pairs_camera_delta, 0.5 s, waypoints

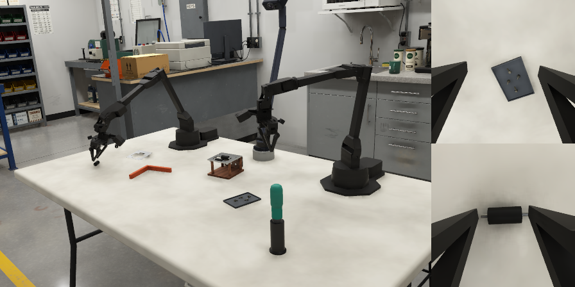R -568 68 2011, -29 91 30, 13 -28 95, 44. L 189 10 1514, 6 96 28, 12 27 -95, 62. Camera 632, -6 -96 -28

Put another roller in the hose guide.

R: position x=+1 y=+11 z=+4 rotation rx=+0.1 ry=+0.0 rz=-0.1 | L: position x=+0 y=+0 z=+0
